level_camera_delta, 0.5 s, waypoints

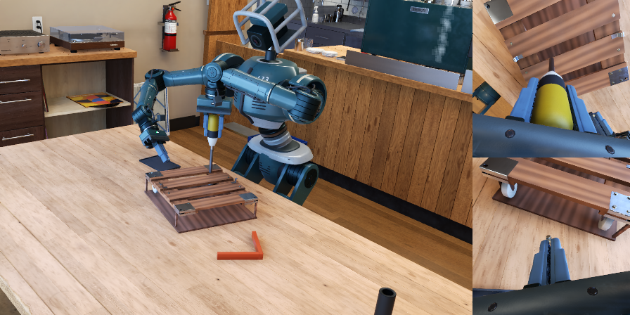R -207 726 1812, 53 62 -57, -53 -28 -80, 2. L -33 548 1631, 1 100 0, -99 1 10, 35. Base. Camera 803, 3 36 93, 100 -8 0

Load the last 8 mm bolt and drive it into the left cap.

R493487518492520445498 L561498552500500500465 B500500500
